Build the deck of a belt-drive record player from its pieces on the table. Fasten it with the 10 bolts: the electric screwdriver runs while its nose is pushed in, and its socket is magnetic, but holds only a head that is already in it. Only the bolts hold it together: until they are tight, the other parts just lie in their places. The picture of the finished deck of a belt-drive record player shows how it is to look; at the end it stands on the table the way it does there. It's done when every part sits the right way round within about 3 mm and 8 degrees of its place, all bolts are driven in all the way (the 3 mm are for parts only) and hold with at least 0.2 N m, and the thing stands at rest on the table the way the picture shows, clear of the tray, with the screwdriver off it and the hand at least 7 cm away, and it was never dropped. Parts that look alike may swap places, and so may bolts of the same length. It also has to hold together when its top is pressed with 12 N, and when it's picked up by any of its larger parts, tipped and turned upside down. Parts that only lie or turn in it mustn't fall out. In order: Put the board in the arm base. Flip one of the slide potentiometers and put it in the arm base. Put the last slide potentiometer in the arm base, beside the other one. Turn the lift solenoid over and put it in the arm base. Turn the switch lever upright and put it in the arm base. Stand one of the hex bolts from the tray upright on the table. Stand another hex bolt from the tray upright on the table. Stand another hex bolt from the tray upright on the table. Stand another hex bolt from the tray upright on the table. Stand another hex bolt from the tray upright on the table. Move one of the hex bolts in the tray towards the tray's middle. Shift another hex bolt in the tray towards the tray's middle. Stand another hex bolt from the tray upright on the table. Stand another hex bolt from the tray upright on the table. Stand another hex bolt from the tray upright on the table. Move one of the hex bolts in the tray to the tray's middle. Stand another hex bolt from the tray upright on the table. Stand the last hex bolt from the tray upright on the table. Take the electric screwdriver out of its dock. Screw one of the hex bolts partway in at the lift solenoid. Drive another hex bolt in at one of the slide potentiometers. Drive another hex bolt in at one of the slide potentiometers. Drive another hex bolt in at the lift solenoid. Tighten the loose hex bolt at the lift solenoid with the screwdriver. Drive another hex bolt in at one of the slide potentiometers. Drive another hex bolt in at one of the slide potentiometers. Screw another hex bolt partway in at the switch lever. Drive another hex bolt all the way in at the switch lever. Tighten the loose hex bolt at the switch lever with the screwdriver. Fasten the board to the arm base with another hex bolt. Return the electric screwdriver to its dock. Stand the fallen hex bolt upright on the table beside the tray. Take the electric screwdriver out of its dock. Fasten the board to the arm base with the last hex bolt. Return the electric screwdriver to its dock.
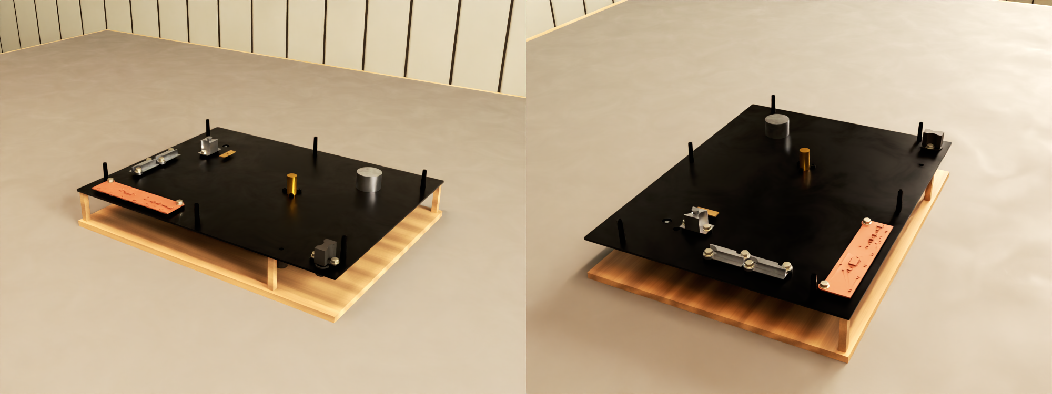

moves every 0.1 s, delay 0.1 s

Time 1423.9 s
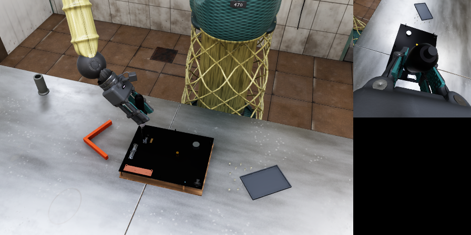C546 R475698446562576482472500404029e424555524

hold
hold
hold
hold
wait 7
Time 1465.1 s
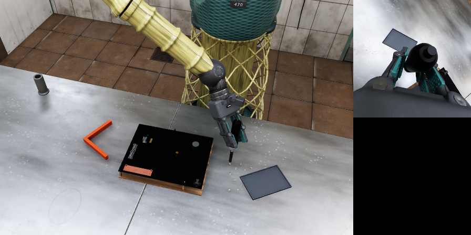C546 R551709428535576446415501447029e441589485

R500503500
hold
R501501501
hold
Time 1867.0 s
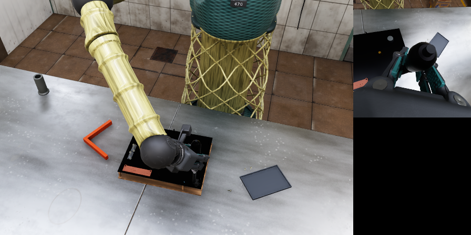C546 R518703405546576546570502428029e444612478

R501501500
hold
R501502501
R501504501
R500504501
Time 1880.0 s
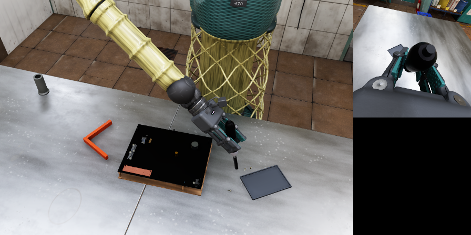C546 R548698416569559458446504416029e427593495

R514504505506518503500
R514504505506518504500
R514505505505519504500e550470482
R515506505505519504500
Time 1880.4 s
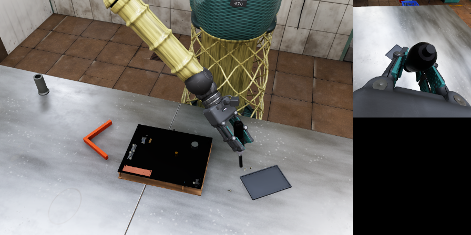C546 R553700418554565447425509434029e445579487

R514507505505518505500
R514507504505517506500
R514507504504516506500
R512506503502514506500
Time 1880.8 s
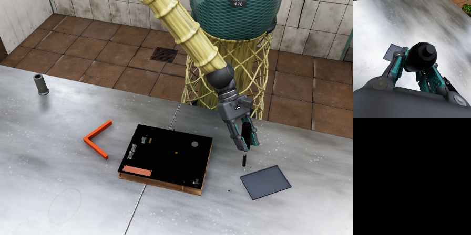C546 R559704420535572440410508457029e467568480

R509506503502510505500e540492493
R506505503501507503500
R505505502501505502500
hold
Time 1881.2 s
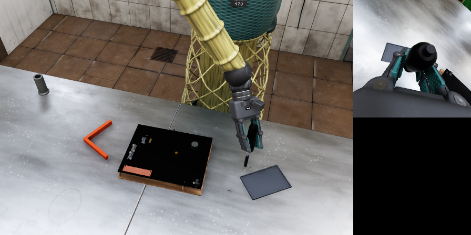C546 R562707421519576438404503473029e484564477

hold
R501499501500500500500
hold
hold
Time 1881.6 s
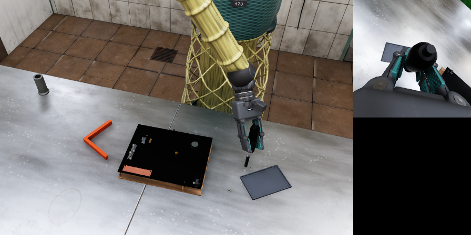C546 R563708421517576438403502475029e488564476

hold
R500499500
hold
hold
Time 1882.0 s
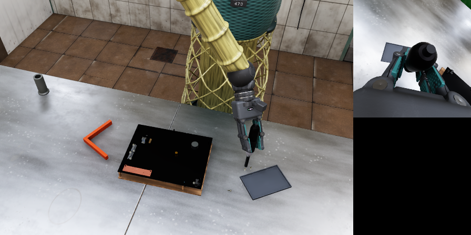C546 R563708421517576438403502475029e488564476

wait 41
R500500501
R500502502
R499504502
R499505501
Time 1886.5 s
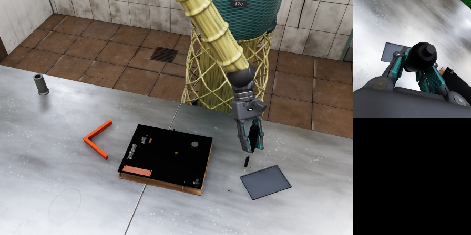C546 R563708421517576438403502475029e487565476

R500505501
R500504501
R500503500
R500501500
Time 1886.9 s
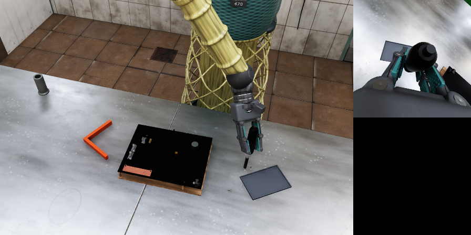C546 R563711422517576438403502475029e487567475

R500501500
hold
hold
hold
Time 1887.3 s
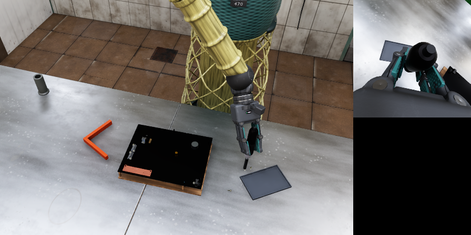C546 R563712421517576438403502475029e487568474

hold
hold
hold
hold
hold
hold
hold
hold
hold
hold
hold
hold
hold
hold
hold
R501499501
hold
R501499500
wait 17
R501498501
hold
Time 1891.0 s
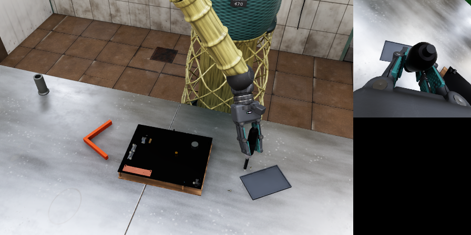C546 R563712421517576438403502475029e487568474

hold
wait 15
R500500500
hold
hold
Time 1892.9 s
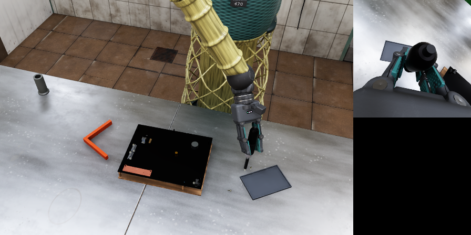C546 R563711421517576438403502475029e488568474

R500499500
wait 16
R500500500
R500501500
hold
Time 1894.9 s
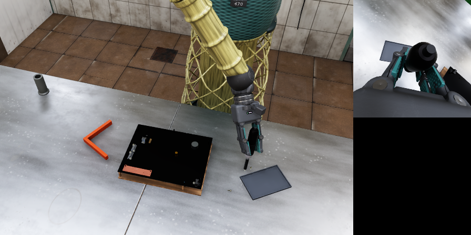C546 R563712421517576438403502475029e488568474

R500500501
hold
hold
hold
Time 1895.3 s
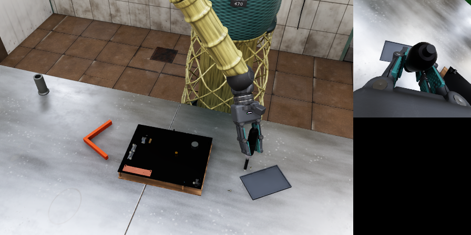C546 R563712421517576437403502475029e487568474

hold
hold
hold
hold
hold
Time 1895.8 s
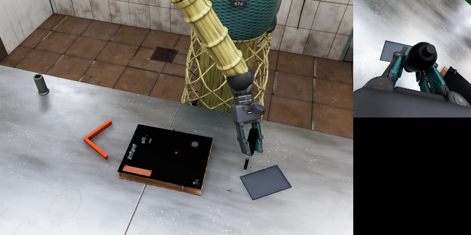C546 R563712421517576438403502475029e487568474

hold
hold
hold
hold
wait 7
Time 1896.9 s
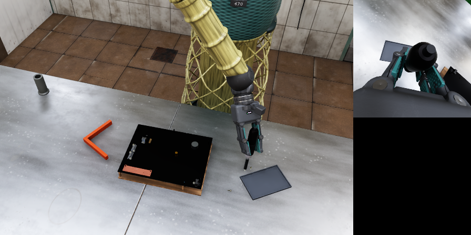C546 R563712421518576438403502475029e487568474

R500498500
R500496500
R500493500
R500490501
